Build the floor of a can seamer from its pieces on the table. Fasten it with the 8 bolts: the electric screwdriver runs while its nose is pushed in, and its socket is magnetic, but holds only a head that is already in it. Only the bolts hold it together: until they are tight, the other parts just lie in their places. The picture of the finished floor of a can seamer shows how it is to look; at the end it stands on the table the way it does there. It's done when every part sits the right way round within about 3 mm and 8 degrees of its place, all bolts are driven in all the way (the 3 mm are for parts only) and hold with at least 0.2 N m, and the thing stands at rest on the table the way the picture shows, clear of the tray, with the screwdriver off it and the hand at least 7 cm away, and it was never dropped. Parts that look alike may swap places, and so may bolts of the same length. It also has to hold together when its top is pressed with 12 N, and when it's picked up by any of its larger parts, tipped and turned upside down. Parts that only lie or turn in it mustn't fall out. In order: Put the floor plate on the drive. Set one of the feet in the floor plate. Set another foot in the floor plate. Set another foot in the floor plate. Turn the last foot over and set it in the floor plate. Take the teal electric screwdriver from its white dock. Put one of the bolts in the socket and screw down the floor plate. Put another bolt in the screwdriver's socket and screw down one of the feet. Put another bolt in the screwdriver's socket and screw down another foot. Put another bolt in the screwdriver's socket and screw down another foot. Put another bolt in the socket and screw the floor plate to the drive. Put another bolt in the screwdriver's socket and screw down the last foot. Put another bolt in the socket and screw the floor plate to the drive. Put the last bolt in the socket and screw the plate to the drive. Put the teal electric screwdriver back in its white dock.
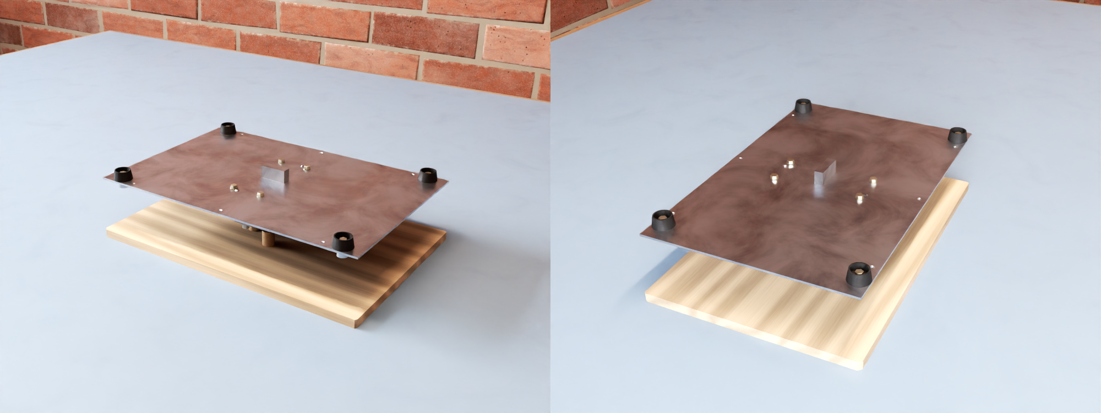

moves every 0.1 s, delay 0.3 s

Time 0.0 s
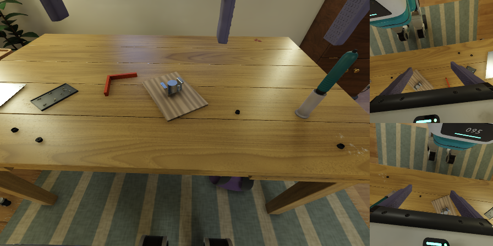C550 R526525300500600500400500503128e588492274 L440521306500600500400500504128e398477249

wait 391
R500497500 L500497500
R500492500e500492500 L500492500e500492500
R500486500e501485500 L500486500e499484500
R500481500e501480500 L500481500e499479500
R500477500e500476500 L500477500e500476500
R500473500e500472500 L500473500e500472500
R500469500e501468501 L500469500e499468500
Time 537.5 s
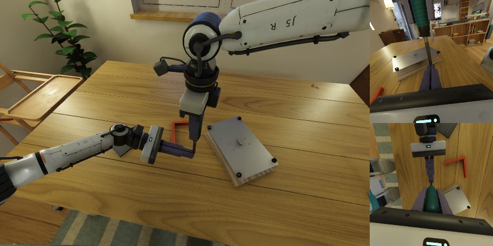C550 R505598317500600500536500593031e572508291 L505631317595529487487501401001e393585273

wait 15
R500499500500491500500
R500499500500477500500
R500499500500468500500
R500499500500466500500
R500499500500466500500e503505501
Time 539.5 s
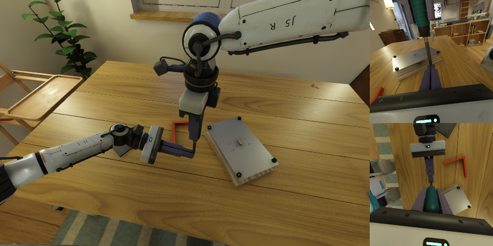C550 R505598317500600500532500595031e572509291 L505631317595529488487501401001e393585273

R501499500500466500500
R501499500500466500500
R501500500500466500500
R500500500501465500500
R500500500501465500500e501504501
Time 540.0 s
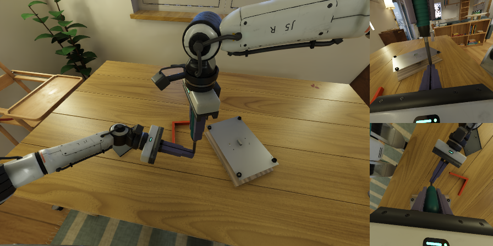C550 R505598317499600500464500593031e574513292 L505631317595529488487501401001e393585273

R500499500500466499500
R500499500500466499500
R500499500501474500500
hold
R501499500500498500500
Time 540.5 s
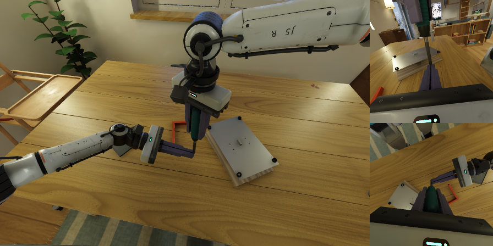C550 R505597317500600499415500552031e575516293 L505631317595529488487501401001e393585273

hold
hold
hold
hold
hold
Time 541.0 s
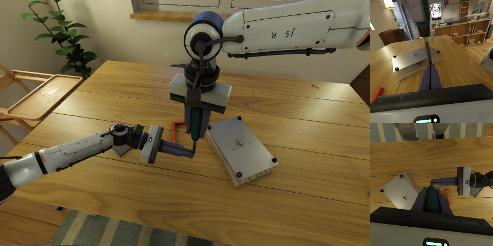C550 R505598317499600499407500537031e576517293 L505631317595529488487501401001e393585273

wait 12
R500499500500506500500
R500500500500520500500
R500500501501531499500
R500499500501534499500e496490498
R500499500500534500500
R500500500500534500500
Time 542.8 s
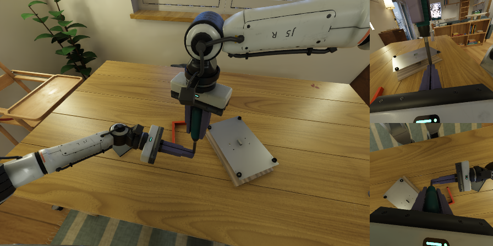C550 R505598317499600500417499555031e576517293 L505631317595530488487501401001e393585273

R500500500500535499500
R500499500501535499500e495491497
R500500500501534500500
R500500500500534500500
R500500500500535500500e495490498
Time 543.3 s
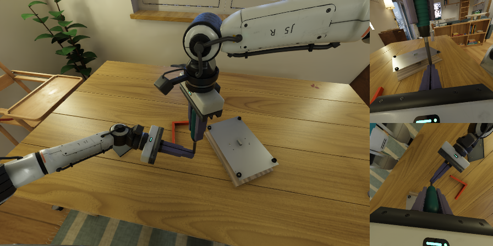C550 R505598317500600500468500595031e574513292 L505631317595529487487501401001e393585273

R500500500500535499500
R501500500500528499500
R501500500500514500500
hold
hold
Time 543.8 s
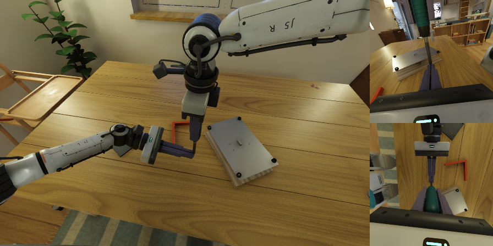C550 R505598317500600500531500595031e572509291 L505631317595530487486501401001e394585273

hold
hold
hold
hold
hold
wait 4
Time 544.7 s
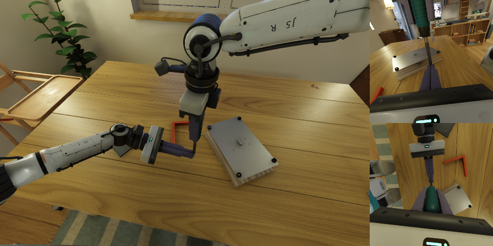C550 R506598317499600500537500593031e572509291 L505631317595530488487501401000e393585273

hold
hold
hold
L500500500
hold
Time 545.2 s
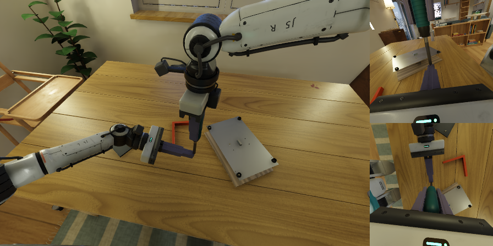C550 R506598317500600500537500593031e572509291 L505631317595530488487501401000e393585273

hold
hold
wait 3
R499499500500499501500
R499499500500496501500
R500499500500501500500 L500500500
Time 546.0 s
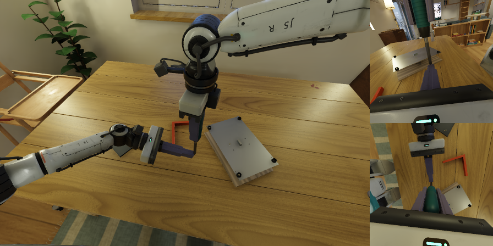C550 R506599317501600500537500593031e572508291 L505631317595529488487501401000e393585273

R500499500500503500500
hold
hold
hold
hold
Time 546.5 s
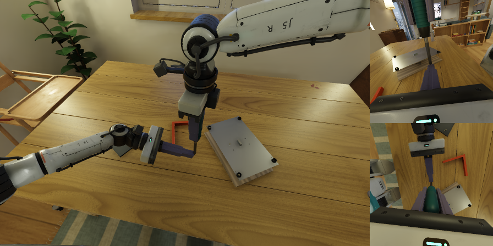C550 R506599317501600500537499593031e571509291 L505631317595529488487501401000e393585273

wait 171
L500500500500500500514
L500500500500500500509
hold
hold
hold
hold
hold
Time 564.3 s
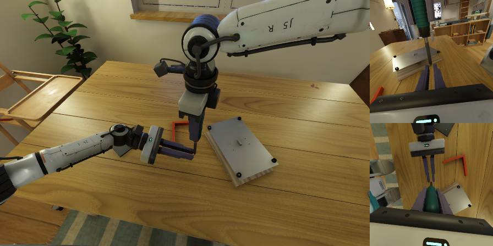C550 R506599317501600500537500593031e571509291 L505631317595529488487501401014e393585273

R500497500
R500494500
R500490500
R500486500
R496482499500497500500
R490478497500492500500
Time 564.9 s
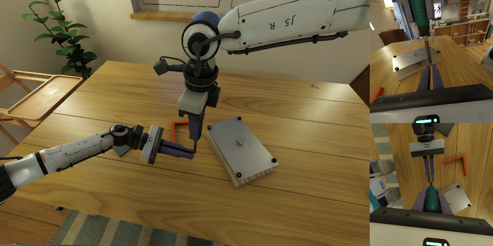C550 R506597317501600500537499593031e572508291 L505631317595529488487501401008e393585273

R483477495500488500500
R479479493500485501500
R477481493500483501500
R477481493500483500500
R477481493500483500500
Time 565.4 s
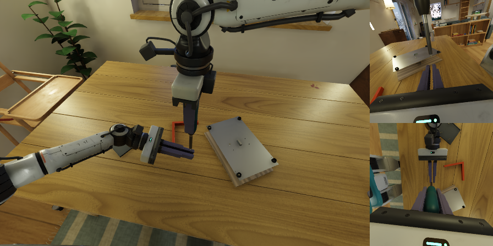C550 R500587316501600500524500597031e569505290 L505631317595529488487501401008e393585273

R477482494500484501500
R481485496500487501500
R486489497500490500500
R492493498500494500500
hold
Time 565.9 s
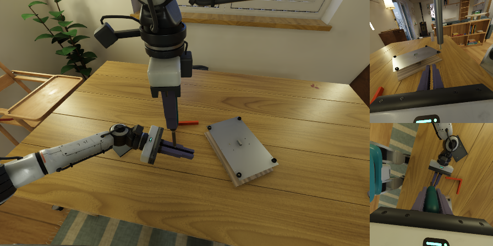C550 R488577312500600500493500600031e560503290 L505631317595529488487501401008e393585273

R500498500500500501500
R500499500
hold
hold
hold
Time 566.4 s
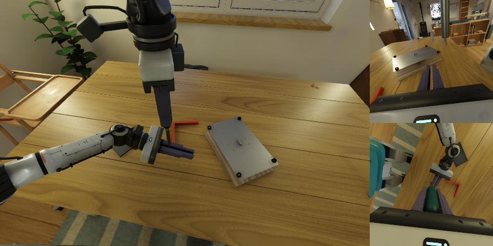C550 R485575312499600500486500599031e557503290 L505631317595529488487501401008e393585273

hold
hold
hold
hold
hold
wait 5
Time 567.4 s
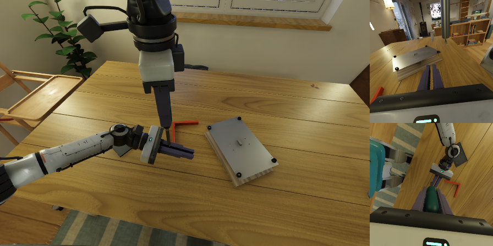C550 R485575312499600500486500599031e557503290 L505631317595529488487501401008e393585273

hold
hold
hold
hold
hold
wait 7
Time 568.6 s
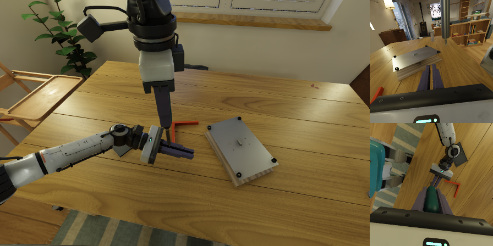C550 R485575312499600500486500599031e557503290 L505631317595529488487501401008e393585273

hold
hold
hold
hold
hold
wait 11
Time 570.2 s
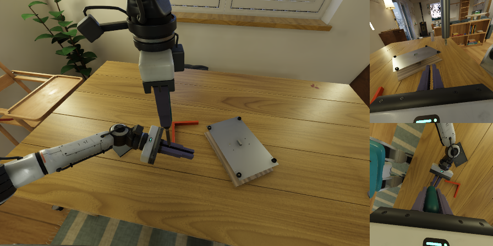C550 R485575312499600500486500599031e557503290 L505631317595529488487501401008e393585273

hold
hold
hold
hold
hold
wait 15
